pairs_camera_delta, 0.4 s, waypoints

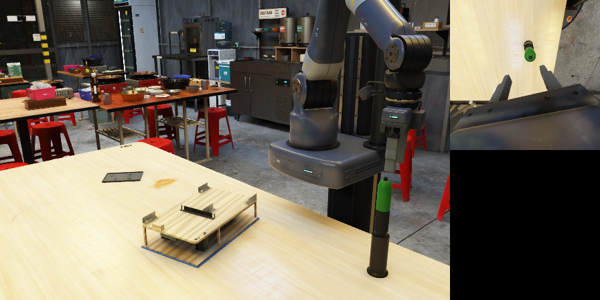R 359 25 873, 1 96 29, 58 -24 78, 63. Base. Camera 1332, -3 -96 -29

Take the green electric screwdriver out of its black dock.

position x=+1 y=+10 z=+26 rotation rx=-0.7 ry=+0.7 rz=-1.0 | base forward=+0 left=+0 turn_left=+0.0
